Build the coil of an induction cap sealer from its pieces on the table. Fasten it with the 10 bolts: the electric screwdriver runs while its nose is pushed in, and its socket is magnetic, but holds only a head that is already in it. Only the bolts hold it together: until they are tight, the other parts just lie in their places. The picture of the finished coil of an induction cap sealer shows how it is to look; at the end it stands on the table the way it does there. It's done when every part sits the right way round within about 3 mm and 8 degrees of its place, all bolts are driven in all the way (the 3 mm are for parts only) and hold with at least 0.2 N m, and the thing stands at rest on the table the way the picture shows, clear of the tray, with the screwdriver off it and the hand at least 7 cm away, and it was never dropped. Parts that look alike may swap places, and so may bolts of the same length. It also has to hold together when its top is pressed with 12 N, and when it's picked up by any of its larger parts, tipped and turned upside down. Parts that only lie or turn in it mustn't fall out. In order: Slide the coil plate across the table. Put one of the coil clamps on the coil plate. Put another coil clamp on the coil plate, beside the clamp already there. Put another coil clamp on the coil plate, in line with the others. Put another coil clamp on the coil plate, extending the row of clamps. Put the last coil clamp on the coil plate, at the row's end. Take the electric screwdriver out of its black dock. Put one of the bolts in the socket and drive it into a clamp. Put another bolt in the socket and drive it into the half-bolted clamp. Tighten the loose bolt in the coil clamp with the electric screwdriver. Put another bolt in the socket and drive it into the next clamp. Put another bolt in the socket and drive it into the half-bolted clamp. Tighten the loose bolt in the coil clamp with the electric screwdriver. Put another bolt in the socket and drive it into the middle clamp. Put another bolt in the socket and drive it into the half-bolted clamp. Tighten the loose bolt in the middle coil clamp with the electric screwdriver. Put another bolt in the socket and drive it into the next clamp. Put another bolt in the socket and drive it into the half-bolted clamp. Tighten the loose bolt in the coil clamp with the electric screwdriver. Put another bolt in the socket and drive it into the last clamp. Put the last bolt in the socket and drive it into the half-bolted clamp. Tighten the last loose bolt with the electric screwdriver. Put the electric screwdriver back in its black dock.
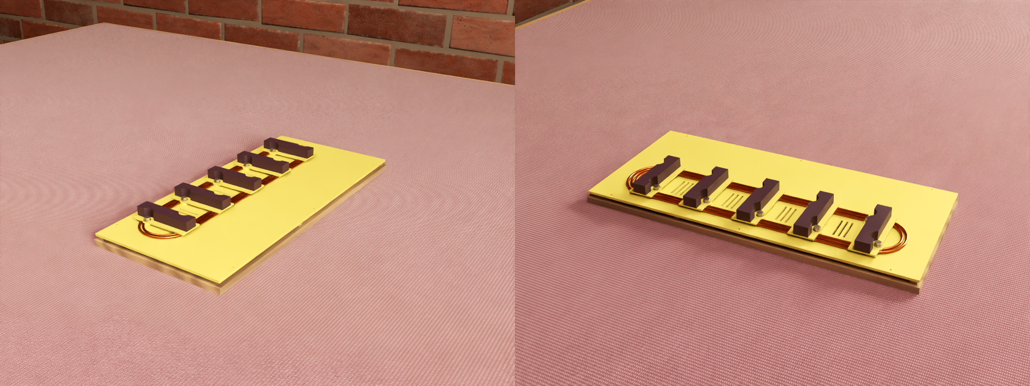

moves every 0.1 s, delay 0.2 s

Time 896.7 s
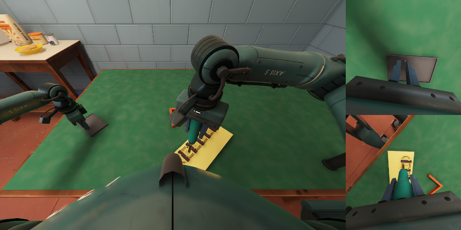C548 R517577298500600501413499550035e591535305 L390622335500600500427500569015e373550264 E500548

hold
hold
hold
hold
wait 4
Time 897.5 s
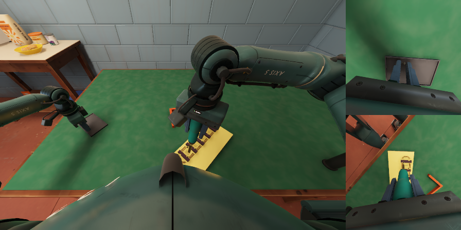C548 R517577298500600501413499550035e591535305 L390624335500600501427500569015e373551264 E500548

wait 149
L501499501
L502498502
L503498504
L503499505
L502500503500501501500
hold
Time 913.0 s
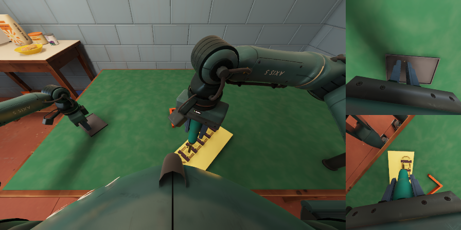C548 R517577298500600501413499550035e591535305 L391624336500600500427500569015e374551264 E500548

hold
L500500500
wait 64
L500501500
L500503500500499500500
L500504499
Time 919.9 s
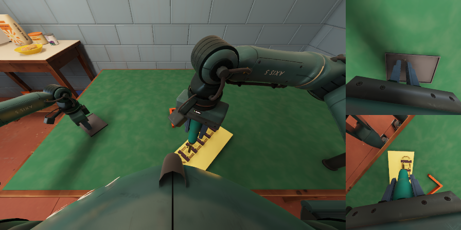C548 R517577298500600501413499550035e591535305 L391624337499600500428499569015e374551265 E500548

L500505499
L500505500
L500505500
L500504500
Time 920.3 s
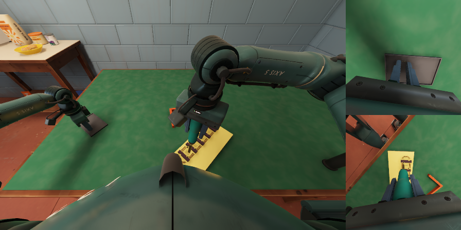C548 R517577298500600501413499550035e591535305 L391626336499600500427499569015e374552265 E500548

L500503500500500500497
hold
hold
L499502500500500500497
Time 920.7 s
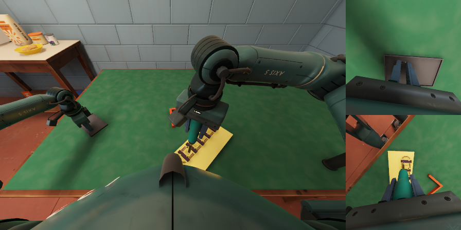C548 R515576298500600501413499549035e589534305 L390626336500600500427499569012e373551265 E500548

hold
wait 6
Le501514496
hold
L500498500
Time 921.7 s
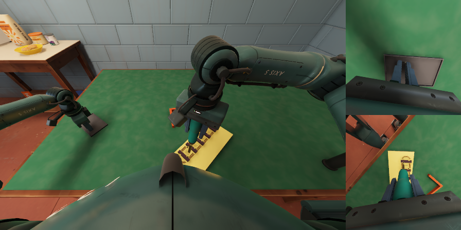C548 R517577298500600501413499550035e591535305 L391627337500600500427499569011e375552266 E500548

L500493501
L503491504
L506495506
L505501506
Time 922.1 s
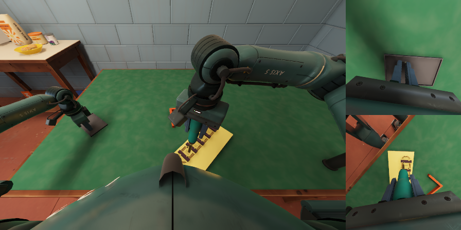C548 R517577298500600501413499550035e591534305 L391626337499600500427499569011e375555265 E500548

L502505503
L501507501
L501507500
L500504500500501500500
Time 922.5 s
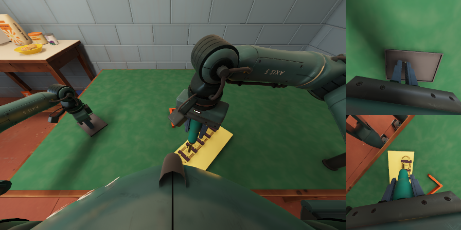C548 R517577298500600501413499550035e591534305 L393625339500600500427499569011e376556267 E500548

hold
hold
hold
hold
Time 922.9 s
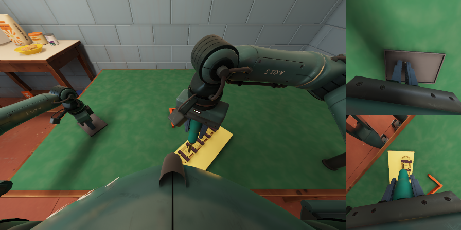C548 R517577298500600501413499550035e591534305 L393627339500600500428500569011e376556267 E500548

hold
hold
L499502500500500500506
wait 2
L501499499
L501495499
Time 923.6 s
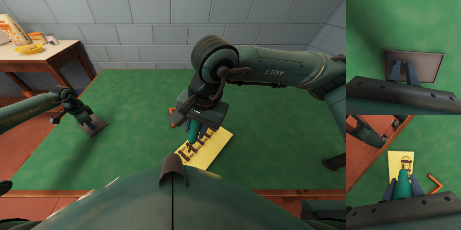C548 R517577298500600501413499550035e591534305 L393627339500600500428499569016e376556267 E500548

L500492499500503500500
L500493499500508500500
L500496499500517500500
L500499499500528500500
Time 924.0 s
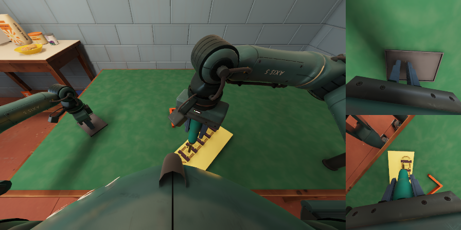C548 R517577298500600501413499550035e591534305 L393625339500600500430500572017e376556267 E500548

L501500498500535500500
L501500497500537500500
L501501497500537500500
L501501497500537500500
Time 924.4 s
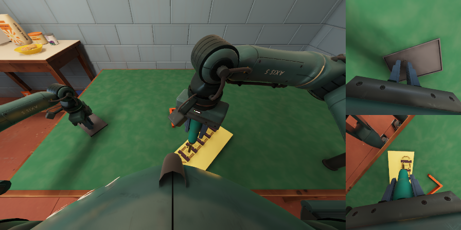C548 R517577298500600501413499550035e591534305 L394624338500600500466500594017e375555266 E500548

L500501497500537500500
L500500497500537500500
L500500498499537500500
L501501498499535500492
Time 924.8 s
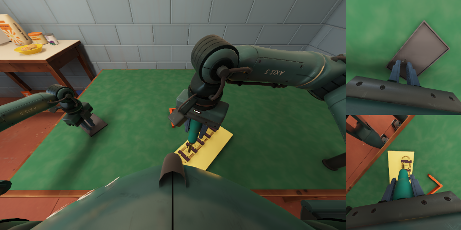C548 R517577298500600501413499550035e591534305 L394624337500600501521499598017e375555265 E500548

L501501498500529500500
L500500498500521500500
L500500499500512500500
L500500500500505500500
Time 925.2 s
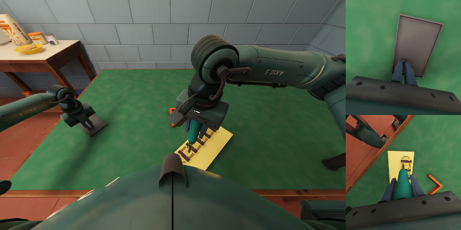C548 R517577298500600501413499550035e591534305 L394624336500600500564500577008e375555265 E500548

hold
hold
hold
hold
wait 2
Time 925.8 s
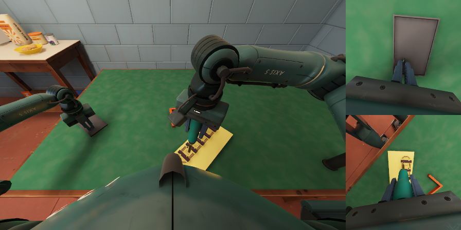C548 R517577298500600501413499550035e591534305 L394624336500600500569500572008e375555265 E500548

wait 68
L500501500
L500502499
L500503499
L500504499500499500500
L500504500
L500504500
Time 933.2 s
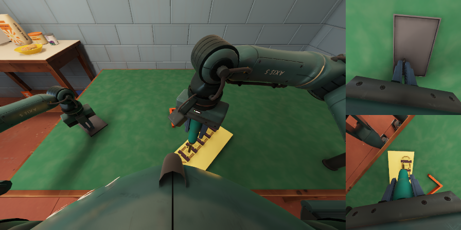C548 R517577298500600501413499550035e591534305 L394625336500600500569500572008e375555265 E500548

L500503500
L500502500500500500497
hold
L499502499500500500500
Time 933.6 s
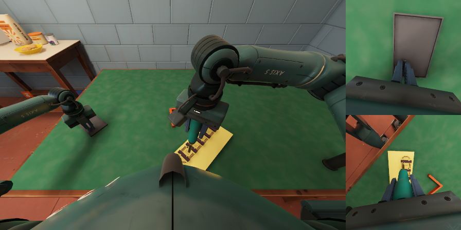C548 R517577298500600501413499550035e591534305 L394627336500600500569500573007e375555265 E500548

L499502499
hold
hold
L499502499500500500496
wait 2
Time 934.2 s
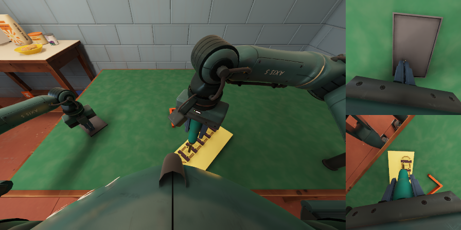C548 R517577298500600501413499550035e591534305 L395627336500600500569500573002e375555265 E500548

L499502499499500500509
hold
hold
L499502499500500501509
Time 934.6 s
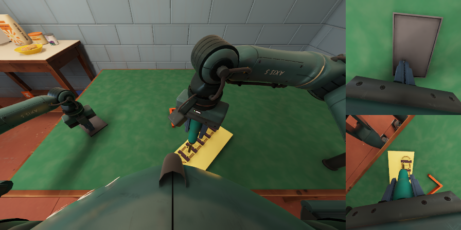C548 R517577298500600501413499550035e591534305 L395627336500600500569499573002e375555265 E500548

hold
hold
Le501507498
hold
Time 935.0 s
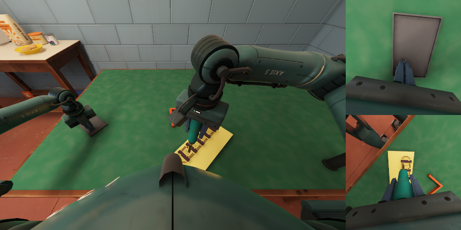C548 R517577298500600501413499550035e591534305 L395627336500600500569500573002e375555265 E500548

L499502499500500500509
hold
R499499501 L499500499
R495496505 L500493499
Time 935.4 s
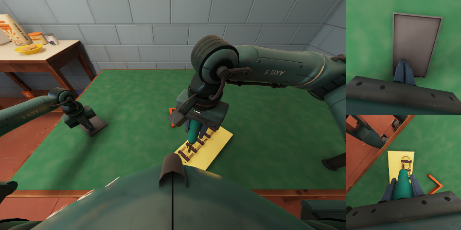C548 R517577298500600501413499550035e591534305 L394627336500600501569500573002e375557264 E500548

R489493511 L501484499500501499500
R483489519 L508480499500506496500
R479486525e480488507 L517483497500512493500
R477484527e478478505 L530489495502521488500
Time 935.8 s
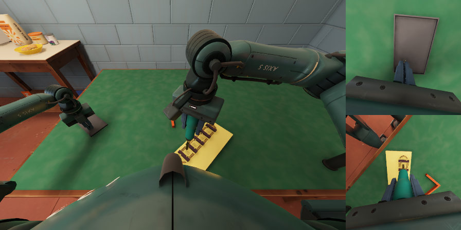C548 R514575302500600501413499550035e589534306 L395622335501600501570499572003e374556264 E500548

R477484526e477477504 L539493492504528483500
R479486522 L543496491506531481500
R483488519 L545496491508531481500
R488492513500499500500 L545495491510530481500
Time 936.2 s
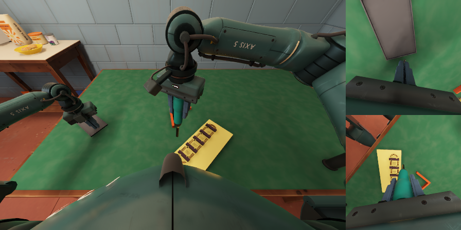C548 R504569313500600501413500550035e580527309 L409618333521598501588481544003e374555262 E500548

R492494508 L545495491512530480500
R496497504 L543494492515528481500
L544494492517528481500
L543493491519526481500
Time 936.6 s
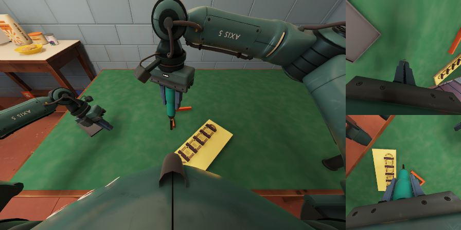C548 R497565318500600500413500549035e571524310 L427615328548588501588452497003e372556259 E500548

L544494491521525480500
L543493491522523481500
L543492491524522481500
L543492491526520481500
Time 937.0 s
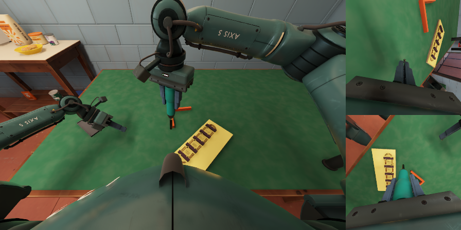C548 R497565318500600501413500549035e571524310 L445612325571570501562439451003e372561258 E500548

L542492491527518481500
L542493491528516481500
L543493491529514481500
L542493491529511481500
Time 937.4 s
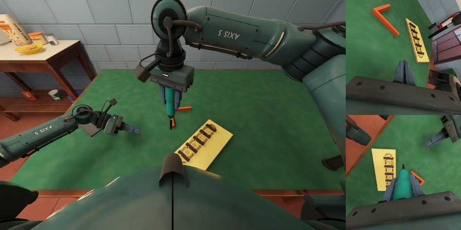C548 R497565318500600501413500549035e571524310 L464609321588548501526453416003e375569258 E500548

L541494492527509483500
L538497494522506487500
L536499497515503491500
L532501498508501495500
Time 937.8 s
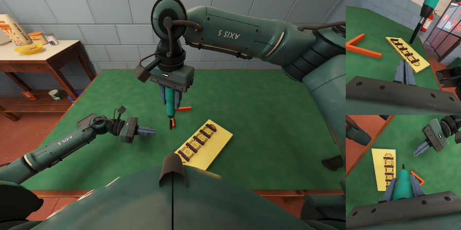C548 R497565318500600501413500549035e571524310 L482606318597523501504488401003e383583257 E500548

L530503499504501498500
L521503500
L514502500
L507501500
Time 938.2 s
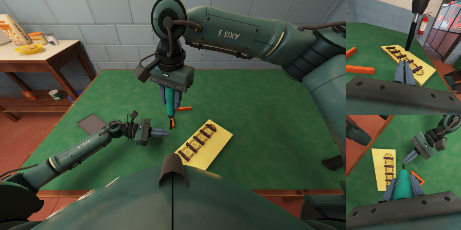C548 R497565318500600501413500549035e571524310 L496607317599516501501499400003e392592259 E500548

hold
hold
hold
hold
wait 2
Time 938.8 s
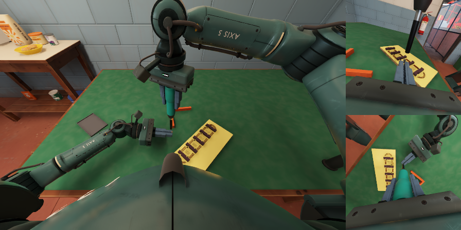C548 R497565318500600501413500549035e571524310 L498607317599516501501499400003e394593261 E500548

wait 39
R500501500
R501503500
R502506500
R502508500
R501508499
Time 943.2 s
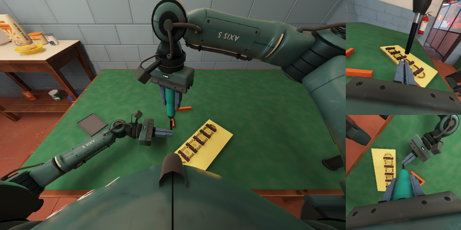C548 R497566318500600501413500549035e571524310 L498607317599516501501499400003e394593261 E500548

R501507499
R501505500 L500499499
R500504500
R500503500 L500500500
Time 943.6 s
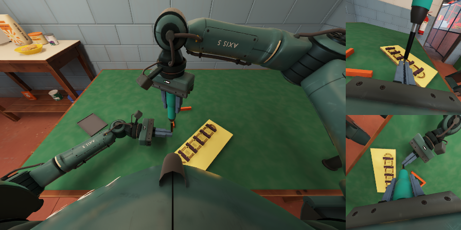C548 R498570318500600501413500549035e572526310 L498607317599516501501499400003e394593261 E500548

R500503500
R500503500
R500504500 L500498500500500499509
R500504500
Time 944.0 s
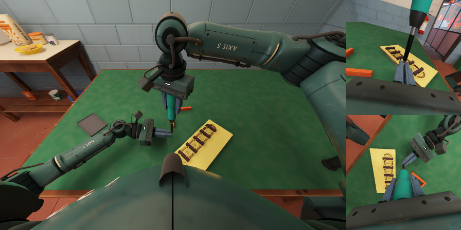C548 R498571318500600500413499549035e572527310 L498608317599517501501499400003e394593261 E500548

R500504500
R500504500
R500504500
L500497500501500498500
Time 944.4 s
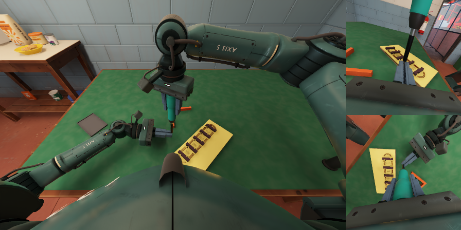C548 R498572318500600500413499549035e572528310 L498608317599517501501499400003e394593261 E500548

L500498500501500495500
L501498499500500493500
L501498500500500493500
L501498500500500493500
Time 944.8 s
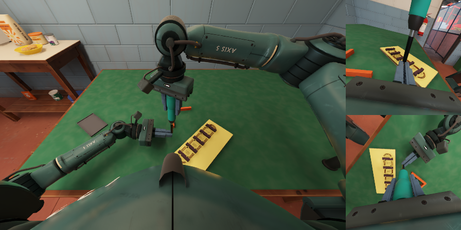C548 R498572318500600500413500548035e572528310 L498608317599513501501500400003e395594260 E500548

L501498500500500493500
L501499499500500495500
hold
L500498500
